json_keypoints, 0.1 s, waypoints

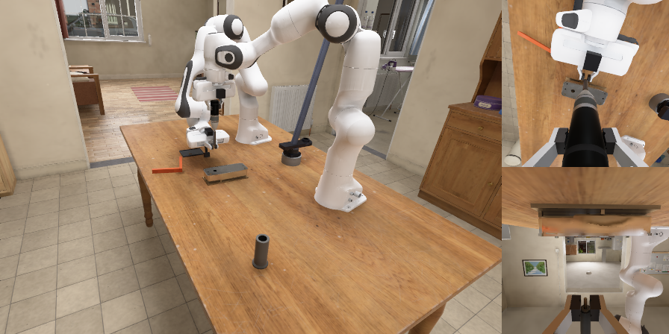R 401 -80 118, 0 98 -21, -100 0 0, 9. L 401 -71 306, 0 1 -100, -97 -23 0, 37. Camera 879 1028 630, -47 -76 -45, -87 50 6
{"right": {"points": [401.1, -197.3, 143.0, 415.9, -79.9, 118.0, 386.5, -79.9, 118.1]}, "left": {"points": [401.3, -71.4, 426.3, 373.5, -77.1, 306.3, 429.0, -63.9, 306.4]}}

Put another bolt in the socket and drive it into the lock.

{"right": {"points": [401.4, -198.3, 142.6, 416.2, -80.9, 117.6, 386.6, -80.9, 117.8]}, "left": {"points": [401.3, -71.3, 428.2, 378.1, -76.0, 308.2, 424.1, -65.7, 308.2]}}
